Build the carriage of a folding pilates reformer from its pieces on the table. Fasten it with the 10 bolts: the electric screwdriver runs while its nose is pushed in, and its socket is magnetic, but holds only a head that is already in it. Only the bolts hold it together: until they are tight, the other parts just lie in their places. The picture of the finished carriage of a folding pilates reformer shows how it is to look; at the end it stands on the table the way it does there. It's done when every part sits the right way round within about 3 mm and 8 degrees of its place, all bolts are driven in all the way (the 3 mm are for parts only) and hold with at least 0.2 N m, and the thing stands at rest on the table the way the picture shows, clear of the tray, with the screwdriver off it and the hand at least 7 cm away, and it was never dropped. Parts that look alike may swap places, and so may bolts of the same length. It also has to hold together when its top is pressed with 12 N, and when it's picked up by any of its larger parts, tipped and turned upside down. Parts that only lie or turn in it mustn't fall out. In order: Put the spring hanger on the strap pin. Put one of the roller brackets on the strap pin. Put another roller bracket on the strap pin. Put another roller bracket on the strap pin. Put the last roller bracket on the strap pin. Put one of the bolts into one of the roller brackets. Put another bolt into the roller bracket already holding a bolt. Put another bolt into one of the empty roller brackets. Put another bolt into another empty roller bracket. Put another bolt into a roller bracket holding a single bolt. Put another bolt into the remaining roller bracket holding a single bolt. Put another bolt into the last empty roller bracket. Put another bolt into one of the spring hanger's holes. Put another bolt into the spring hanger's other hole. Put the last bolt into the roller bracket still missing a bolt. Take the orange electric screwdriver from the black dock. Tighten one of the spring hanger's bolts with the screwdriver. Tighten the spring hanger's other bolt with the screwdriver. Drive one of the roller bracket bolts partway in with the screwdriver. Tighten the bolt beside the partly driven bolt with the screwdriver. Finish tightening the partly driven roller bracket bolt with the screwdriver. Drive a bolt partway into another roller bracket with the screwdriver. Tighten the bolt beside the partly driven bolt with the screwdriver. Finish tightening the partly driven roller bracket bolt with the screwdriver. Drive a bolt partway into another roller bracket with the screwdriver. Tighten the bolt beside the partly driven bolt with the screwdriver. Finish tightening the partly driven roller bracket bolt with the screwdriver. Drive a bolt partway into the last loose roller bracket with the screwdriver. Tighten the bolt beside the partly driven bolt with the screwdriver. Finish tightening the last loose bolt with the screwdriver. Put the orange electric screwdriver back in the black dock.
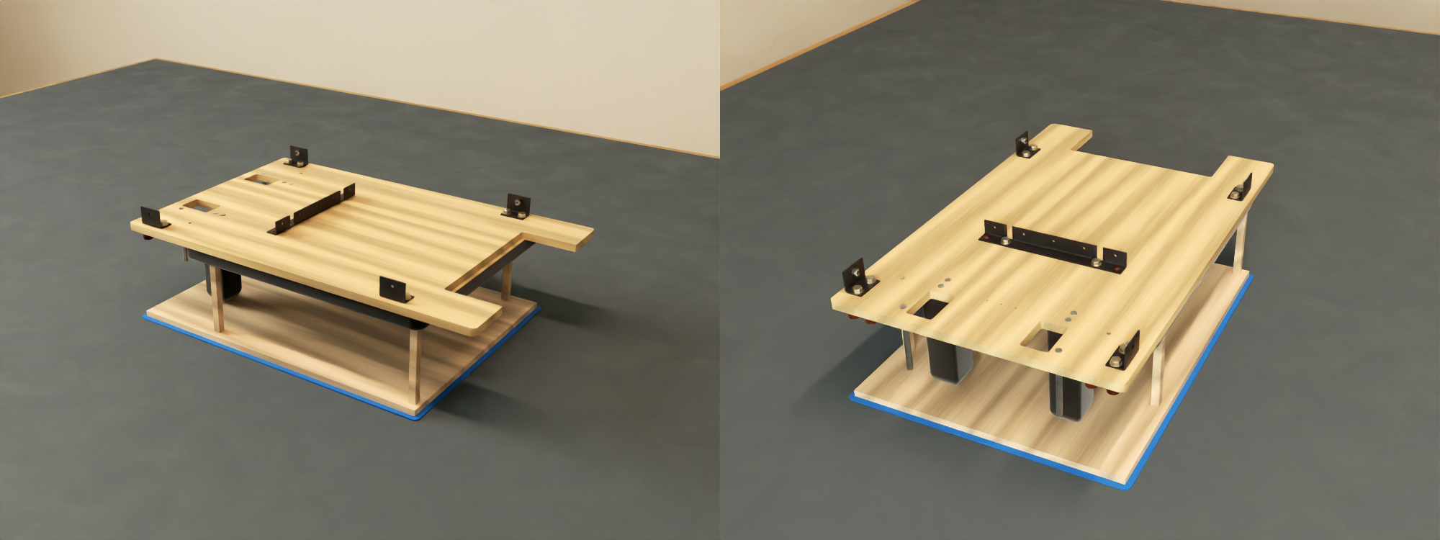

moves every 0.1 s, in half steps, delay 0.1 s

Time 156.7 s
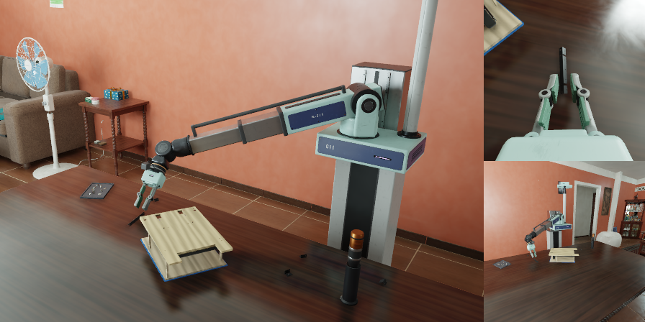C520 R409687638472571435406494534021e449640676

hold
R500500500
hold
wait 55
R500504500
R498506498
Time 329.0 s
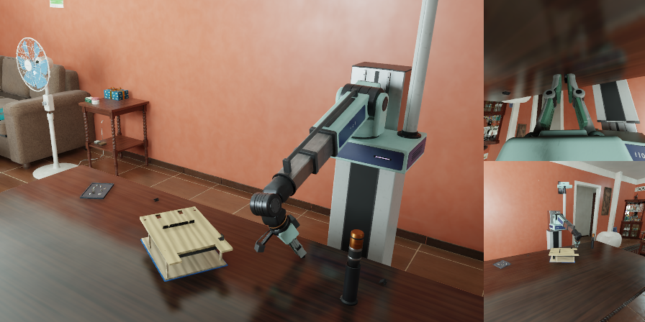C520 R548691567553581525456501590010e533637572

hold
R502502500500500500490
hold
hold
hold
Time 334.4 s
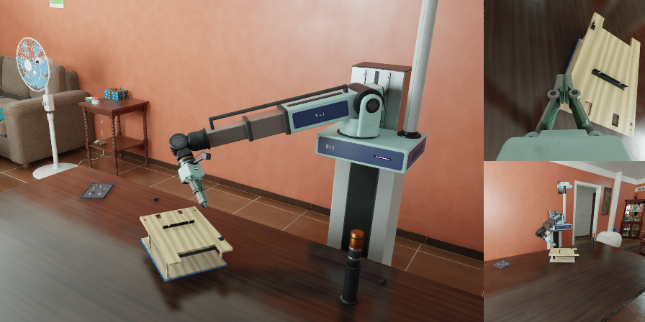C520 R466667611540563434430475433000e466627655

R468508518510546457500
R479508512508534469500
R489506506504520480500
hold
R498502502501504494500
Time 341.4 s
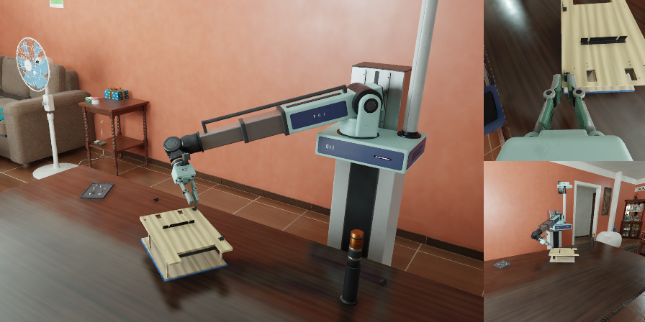C520 R458669617538557427411501455010e461631663

R493490513
hold
hold
hold
hold
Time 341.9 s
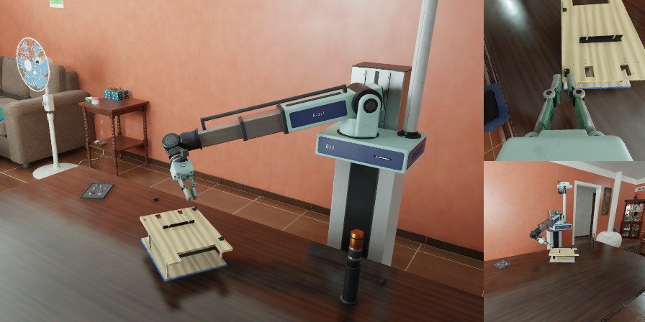C520 R457668619538557427411501455010e460630664

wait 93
R502498498
R509492498498498500500
R522484494498496500500
R543478490496492497500
R564478484496490497517
R588486478494488497500
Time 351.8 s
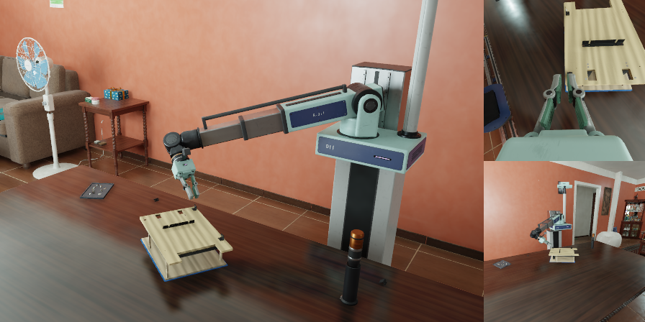C520 R460666619539557427412501453010e462628664

R605496473493486497500
R616506469493484495500
R622516468493484495500
R626526467493482495500
R626536467493482495500
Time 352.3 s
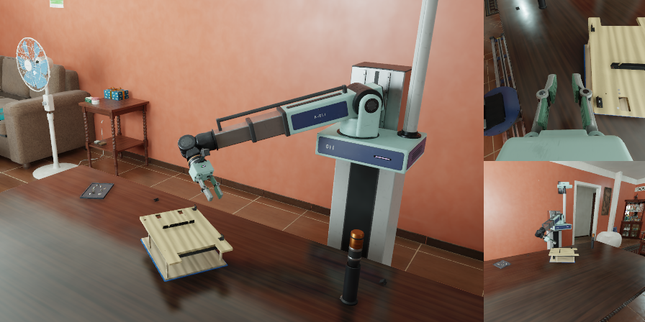C520 R480665614547552429417501445027e477630659

R620546470493484495500
R609554474493486495500
R594558479493488497500
R576556484494488497500
R553548490
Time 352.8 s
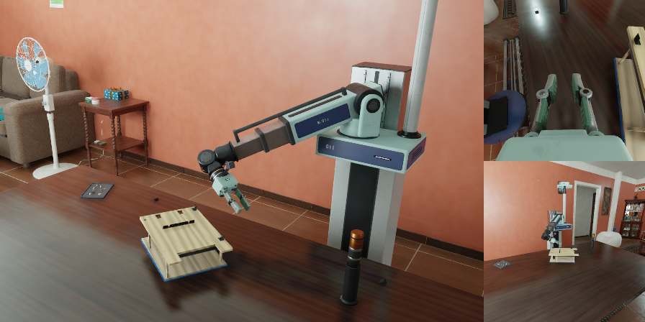C520 R505675608557547432423501436027e497642652

R532536494498494498500
hold
R506510499
hold
hold
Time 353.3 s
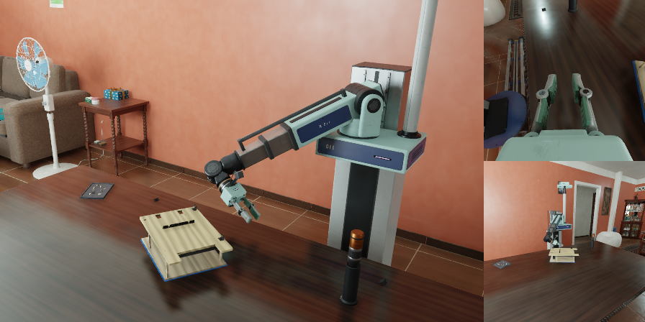C520 R511681607560545434426501433027e499646651

hold
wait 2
B500495500
B500487500
B500478500
B500469500
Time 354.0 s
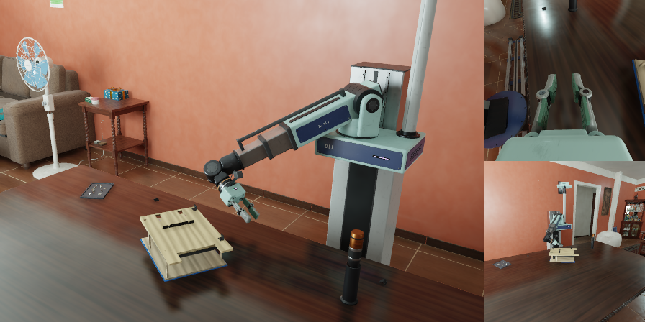C520 R508681609560545434426501433027e495646654

B500461500
B500454500
B500449500
B501443500
B501438500
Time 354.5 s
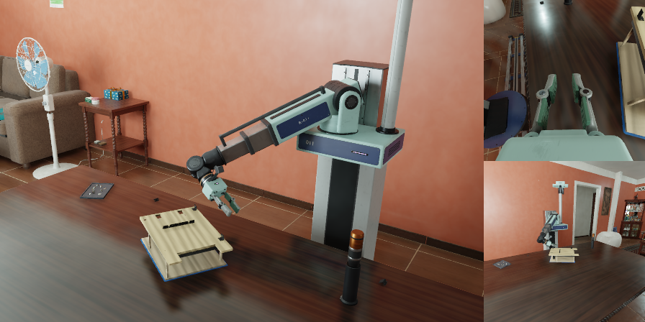C520 R488681622560545434426501433027e473646668

B500434500
B500432499
B500431499
B500431500
B500431500
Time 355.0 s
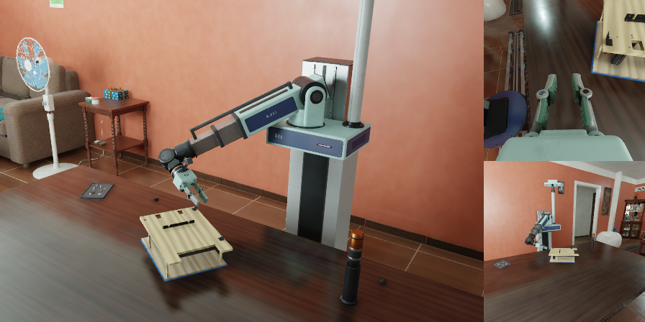C520 R458681643560545434426501433027e443646689

B500433500
B501436500
B501440500
B500444500
B500450500
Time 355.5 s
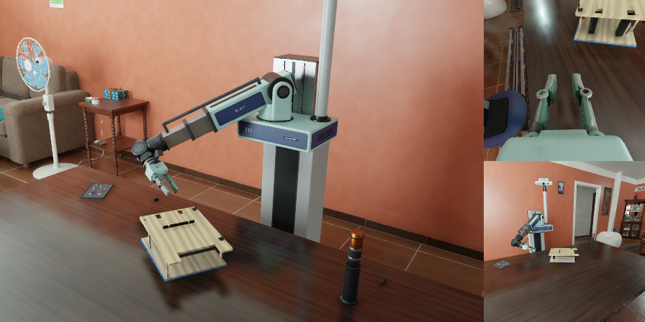C520 R431681661560545434426501433027e419646705

B500457500
B500465500
B500473500
B500481500
B500490500
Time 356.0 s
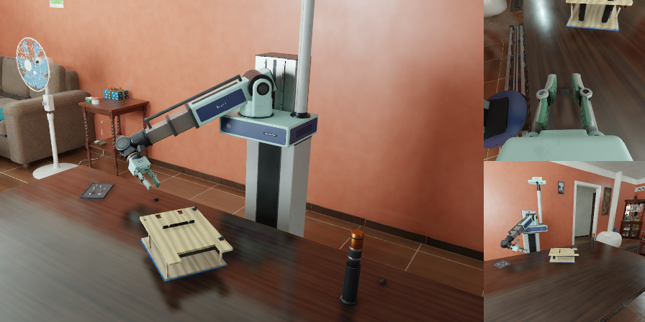C520 R412681674560545434426501433027e399646719

hold
hold
hold
hold
hold
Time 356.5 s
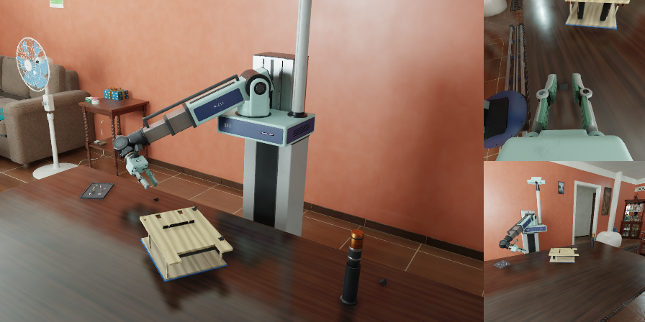C520 R411681675560545434426501433027e399646719

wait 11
R500502500
R502508498
R507518497
R509524494
R509528494
R509526494
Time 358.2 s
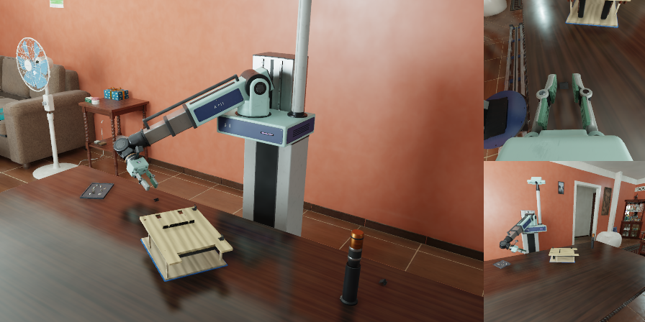C520 R412684674560545434426501433027e400649718

R507522497
R504514499
hold
hold
hold
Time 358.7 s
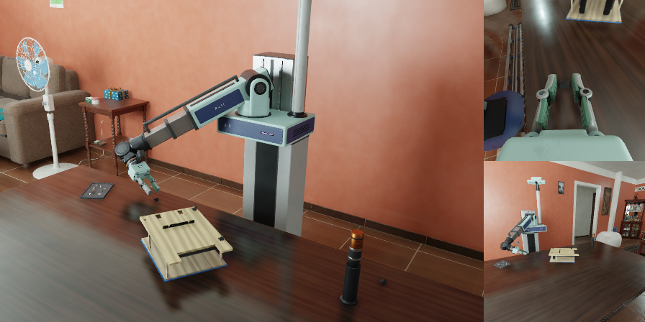C520 R413687674560545434426501433027e400651718

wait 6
R502502498
R502504498
R503506496500498500500
R503510496
R503512496
R503514496500498500500
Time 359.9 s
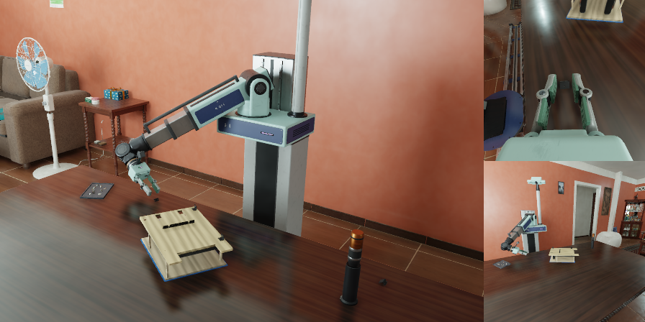C520 R413688673560545434426501433027e400652717

R505514497
R505514497500496502500
R505514497
R503514496
R503512496
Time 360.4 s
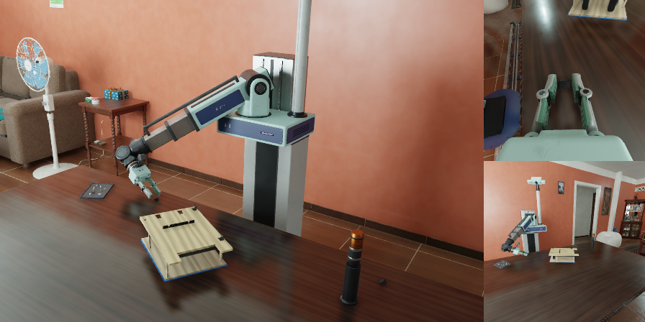C520 R414691673561545435427500431027e400655716

R500510498
R500508498
R500508500
R500508500
R500506500
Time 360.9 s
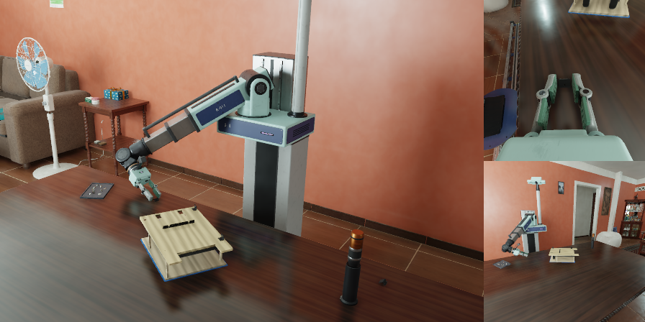C520 R414693672561545435427500431027e400656716

R500506500
R500500500
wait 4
R500500500500500500473
hold
hold
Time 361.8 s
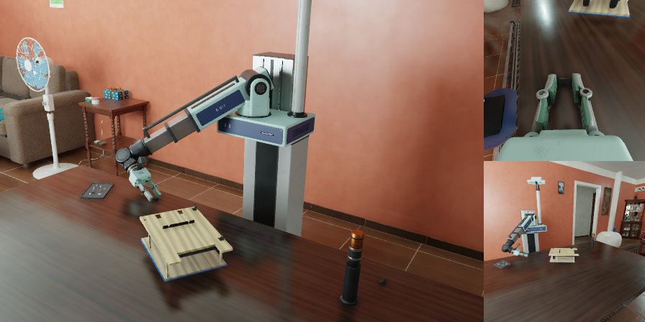C520 R414693672561545435427500431021e400656716

hold
hold
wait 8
R500496500
R500492498498498502500
R501484494492496509500
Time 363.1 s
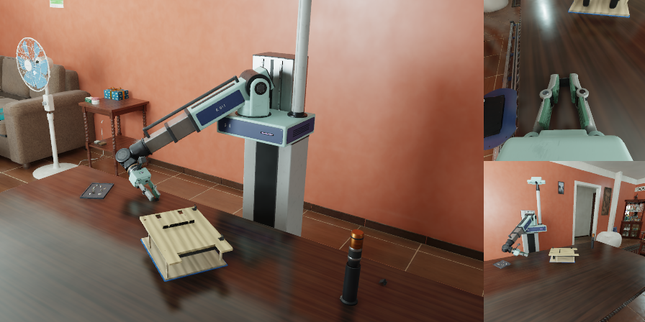C520 R414693672561545435428500431018e400656716

R505476487487492516500
R509468475476486528500
R515462464466480540500
R519462453458474551500
R521464443452470560500
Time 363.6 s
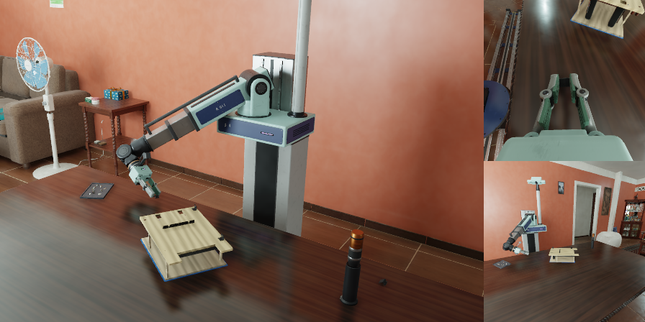C520 R416687668560546434436478427018e402652714

R523466435449468564500
R521468431447466565500
R523470431449466566500
R521474433451468564500
R523476431453468564500
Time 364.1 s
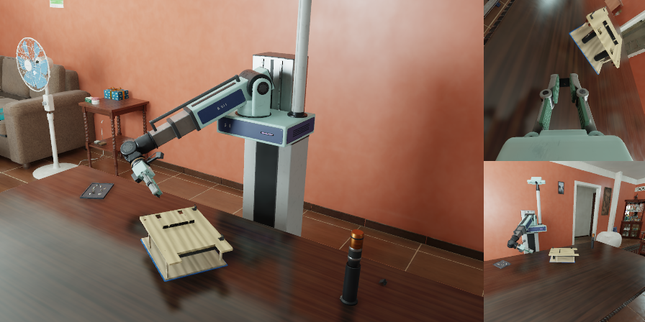C520 R421681655555547431473432432018e409645705

R526476430451466566500
R526476428452466568500
R524476427452466570500
R524476427452466570500
R524476429454464571500
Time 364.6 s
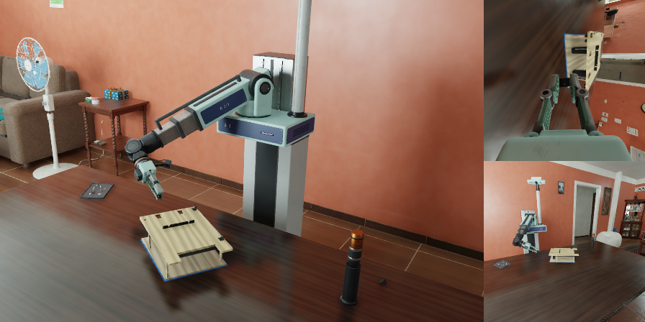C520 R426676640549547427529412463018e417640693

R521478431456466569500
R521480433459466567500
R523482431458466569500
R525484432458466571500
R528486430458464573500
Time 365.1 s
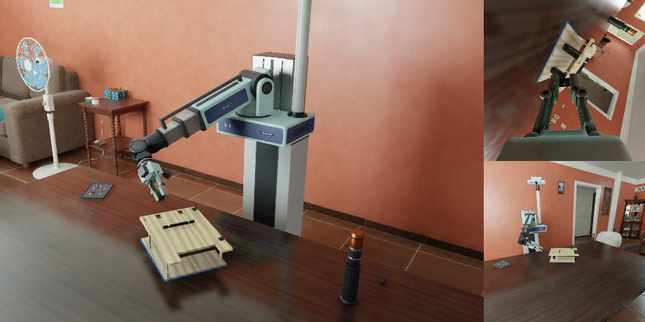C520 R431672626545547424572431500018e423636682

R528488430458464573500
R525492432460464574500
R523496435462466572500
R518500446467470565500
R514504458473474554500
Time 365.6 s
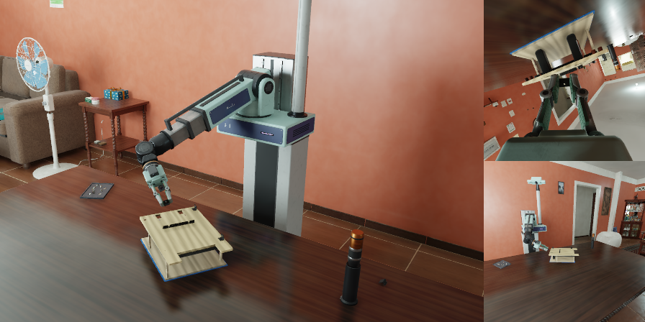C520 R436671613541547421591478534018e430635673

R510506471480480541500
R506506481487486528500
R502504490491492517500
hold
hold
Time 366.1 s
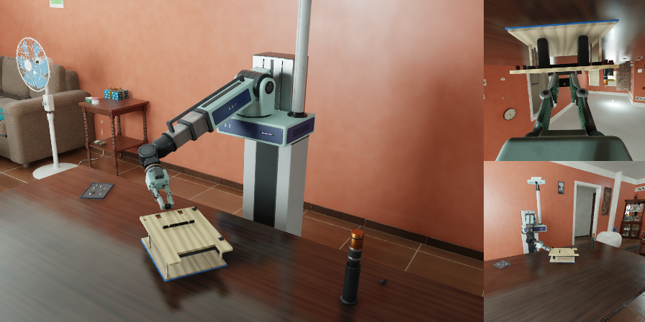C520 R437672609539546421590500544018e431636670

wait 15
R500502500
R500504498502500500500
R500508498502502498500
R500510498504504499500
R500512498
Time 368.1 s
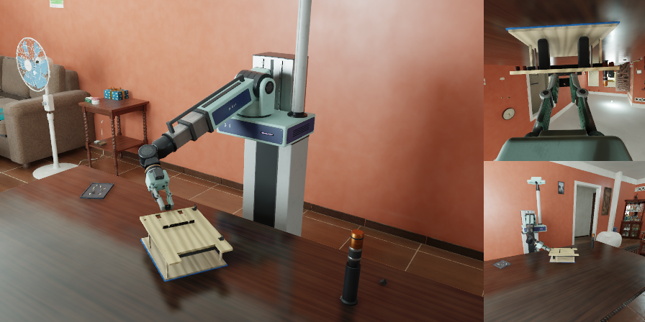C520 R437673608539547421590499544018e432637669

R500510500502502498500
R500510500
R500508500
R500508500
R500506500
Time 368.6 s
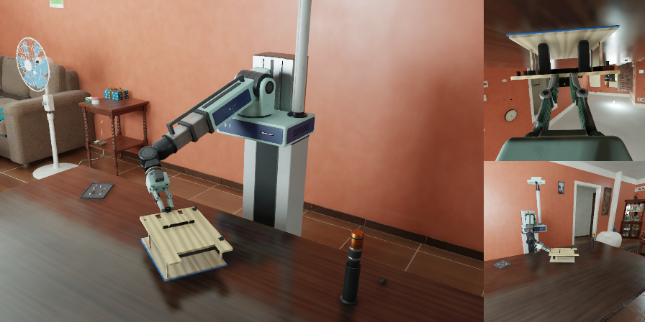C520 R437675608539547421590498543018e432638669

R500506500
R500506500
R500506500
R500500500
hold
